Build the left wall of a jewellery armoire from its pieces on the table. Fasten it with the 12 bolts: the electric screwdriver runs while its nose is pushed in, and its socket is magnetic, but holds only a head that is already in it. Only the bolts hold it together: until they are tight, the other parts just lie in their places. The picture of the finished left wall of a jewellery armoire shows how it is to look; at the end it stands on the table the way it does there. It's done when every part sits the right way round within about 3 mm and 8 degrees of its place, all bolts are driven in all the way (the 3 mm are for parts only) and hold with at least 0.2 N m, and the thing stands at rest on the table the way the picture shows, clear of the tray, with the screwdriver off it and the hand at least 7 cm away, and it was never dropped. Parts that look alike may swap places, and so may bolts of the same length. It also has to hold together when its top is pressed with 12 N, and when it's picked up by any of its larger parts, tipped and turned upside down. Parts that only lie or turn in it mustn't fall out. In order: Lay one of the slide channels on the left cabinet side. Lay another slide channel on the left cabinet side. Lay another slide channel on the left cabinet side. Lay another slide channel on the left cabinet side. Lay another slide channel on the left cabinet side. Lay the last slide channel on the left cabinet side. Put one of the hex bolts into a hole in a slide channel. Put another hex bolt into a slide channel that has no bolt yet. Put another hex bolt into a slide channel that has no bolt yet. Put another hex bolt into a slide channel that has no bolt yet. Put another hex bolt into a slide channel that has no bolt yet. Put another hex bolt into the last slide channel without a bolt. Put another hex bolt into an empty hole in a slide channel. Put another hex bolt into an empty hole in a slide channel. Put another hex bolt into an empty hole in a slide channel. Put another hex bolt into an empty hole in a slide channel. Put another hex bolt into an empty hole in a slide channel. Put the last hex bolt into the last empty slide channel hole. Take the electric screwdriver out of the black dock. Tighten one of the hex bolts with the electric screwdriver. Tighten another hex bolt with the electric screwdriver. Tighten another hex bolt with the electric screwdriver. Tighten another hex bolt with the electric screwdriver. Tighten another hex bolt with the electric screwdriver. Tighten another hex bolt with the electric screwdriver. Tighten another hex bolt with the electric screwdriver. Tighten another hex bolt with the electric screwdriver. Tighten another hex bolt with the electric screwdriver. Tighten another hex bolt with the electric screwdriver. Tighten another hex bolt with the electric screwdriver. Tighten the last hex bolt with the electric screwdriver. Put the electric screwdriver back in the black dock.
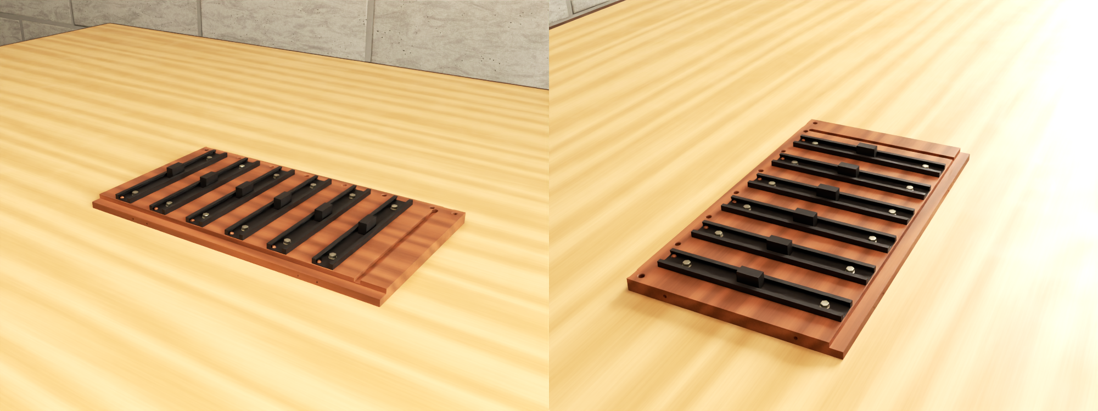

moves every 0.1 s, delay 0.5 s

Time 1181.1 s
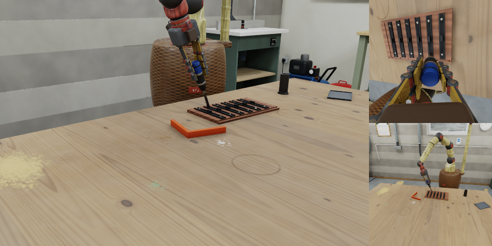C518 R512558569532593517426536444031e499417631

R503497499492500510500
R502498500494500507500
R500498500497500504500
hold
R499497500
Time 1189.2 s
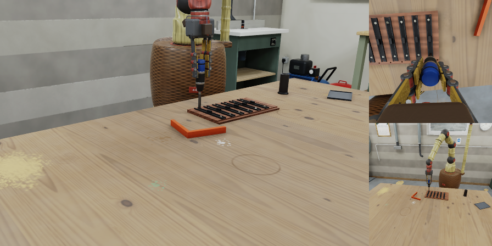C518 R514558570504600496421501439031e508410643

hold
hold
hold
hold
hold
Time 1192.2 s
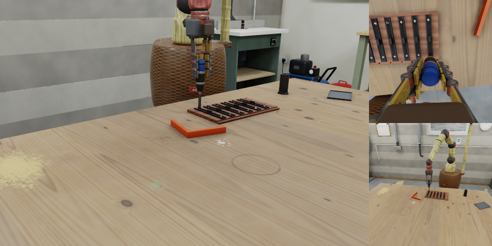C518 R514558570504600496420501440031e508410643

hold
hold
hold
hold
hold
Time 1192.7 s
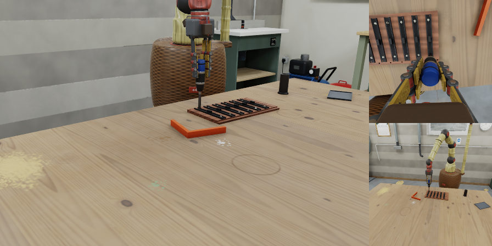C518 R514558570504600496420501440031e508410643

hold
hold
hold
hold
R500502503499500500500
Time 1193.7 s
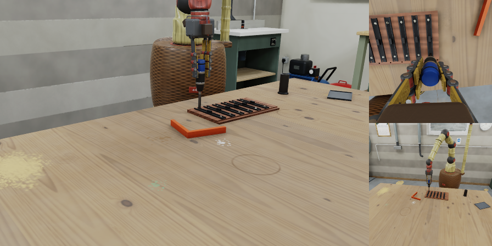C518 R514558570504600496420501440031e508410643

R515502514493500509500
R515504514493500509500
R514504513493500508500
R511502512495500506500
R505497507498500503500
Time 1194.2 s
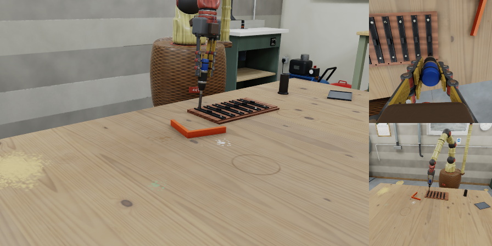C518 R518557573491599486421485441031e514408650

R500492501501500499500
R498487491504500495500
R498486482505500493500
R503486475505500492500
R507488472505500492500
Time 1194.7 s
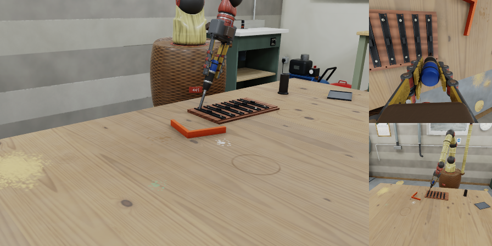C518 R525559579474593473426463444031e520411657

R508491471505500493500
R508495472505500493500
R508499473505500493500
R507500474505500493500
R507500474504499493500
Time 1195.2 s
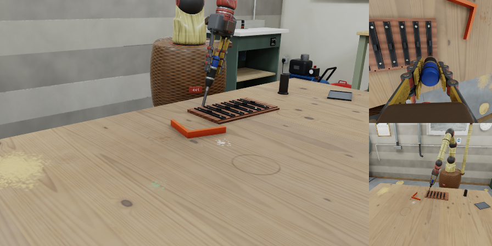C518 R526553571484597480422476442031e518408650

R506499473504499492500
R505499477503500493500
R502499484502500496500
R501498493501500498500
hold
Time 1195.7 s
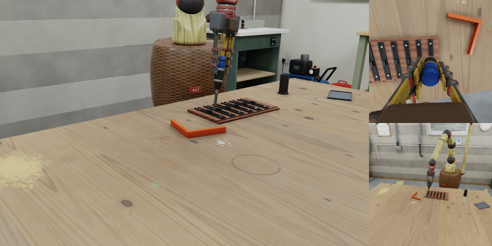C518 R531553555496600491420492440031e518413636

hold
R499498501
hold
R499498500
hold
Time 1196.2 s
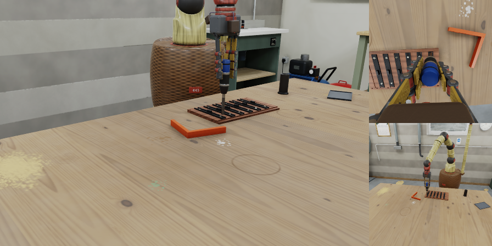C518 R533554546505600496420502439031e517417630

hold
hold
hold
hold
hold
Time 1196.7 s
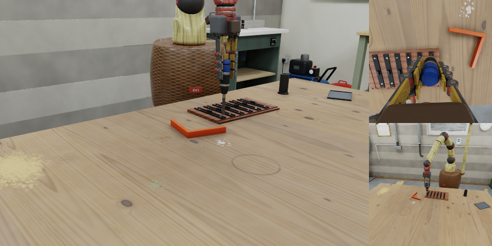C518 R533554546505600496420501440031e517417629

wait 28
R497499502
R496500504
R495501505
R495502506
R496503505
R497502502
R498501500
R499502501
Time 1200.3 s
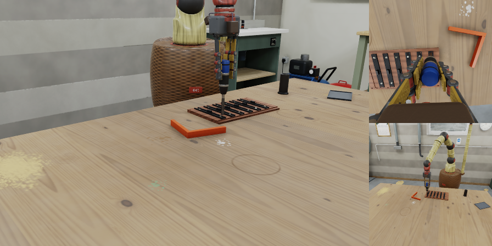C518 R532554547505600496420501439031e516417630

R499503501
R499503501
R499503501
R499502501
R499502501
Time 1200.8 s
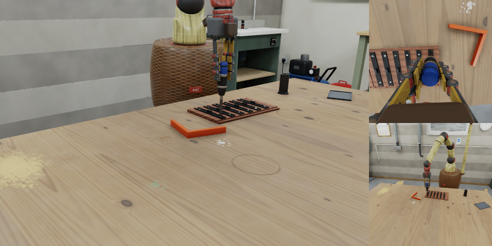C518 R531556548505600496420502440031e516418629

hold
R499503501
hold
R498503502
R499503502
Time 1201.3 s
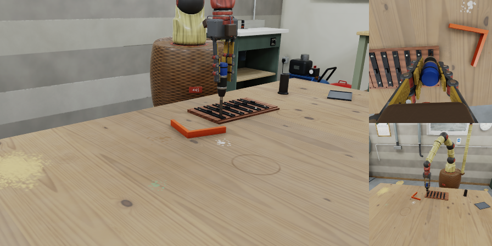C518 R531557548505600497420502440031e516418629

hold
R499503501
hold
hold
hold
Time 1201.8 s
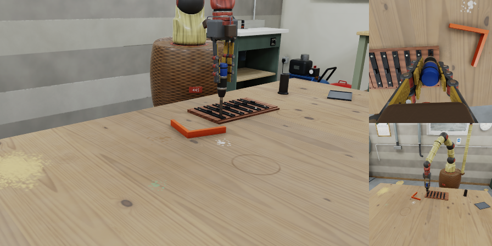C518 R531557548505600496420502440031e516418629

hold
hold
hold
R499503501
hold
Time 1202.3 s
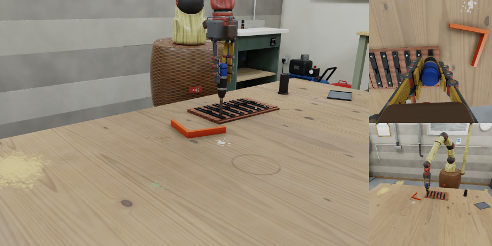C518 R531557548505600497420502440031e516419628

hold
hold
R499503502
hold
hold
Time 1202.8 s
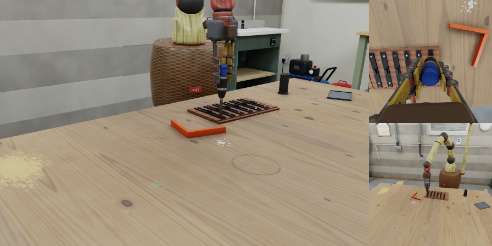C518 R531558548505600497420502440031e516419628

hold
R499503501
R499503501500501500500
R499503502
hold
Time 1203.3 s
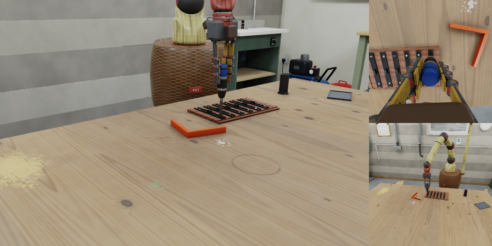C518 R531558548505600496420502440031e516419628

hold
R499503502
hold
hold
hold
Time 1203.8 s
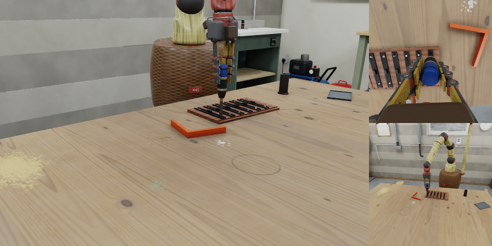C518 R531558548504600497420502440031e516419628

hold
hold
hold
hold
hold
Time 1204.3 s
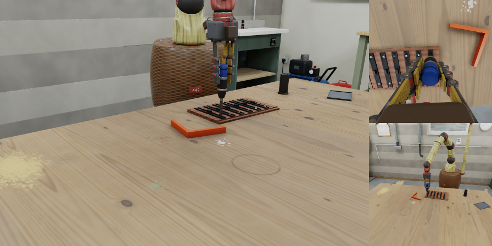C518 R531558548504600497420502440031e516419628

R500502503499500501500
R502501505498500502500
R504499507497500504500
R507499509495500506500
R511500511494500508500
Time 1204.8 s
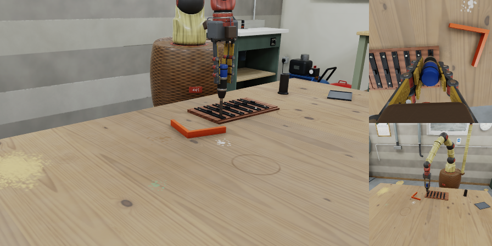C518 R531558548504600497420502440031e516419628

R513501512493500509500
R514502513494500509500
R514503513494499509500
R513504513494499509500
R511502511495500507500
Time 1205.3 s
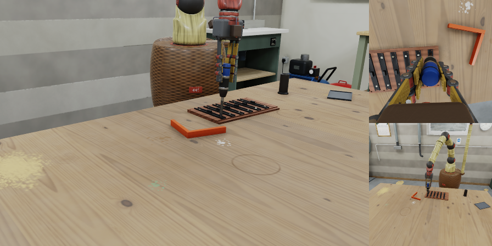C518 R535557551494599488420488441031e521416634

R506498508497500503500
R501494503500500499500
R496489499504500495500
R495486497507500492500
R496487496509500489500
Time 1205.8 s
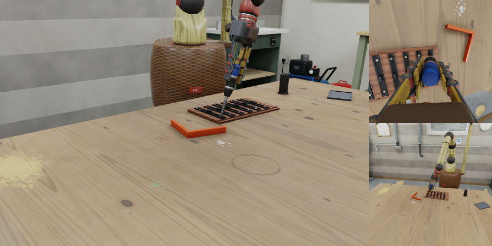C518 R542559556475593474425465444031e530417640

R499491496510500487500
R500494495510500486500
R500496495509500487500
R499497497507500490500
R499497498504500493500
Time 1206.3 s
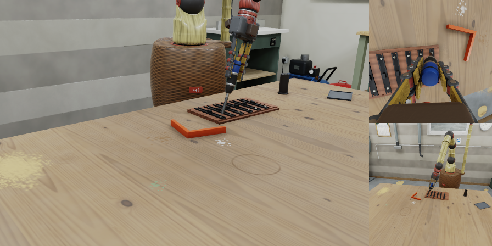C518 R541554556484597481423476441031e526414639

R499498500502500497500
hold
hold
hold
R499497501
